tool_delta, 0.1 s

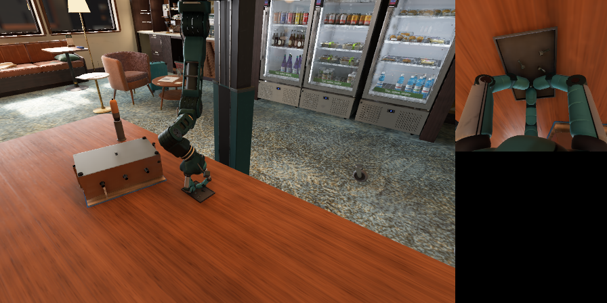R -125 614 768, 0 100 0, -99 0 -16, 10, tips 0 -13 136, 11 7 136, -11 7 136. Base. Camera 616, 0 50 87, 100 -1 0

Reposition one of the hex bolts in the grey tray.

R499501503500500500501t500499501i500501501m500500500 B500500500
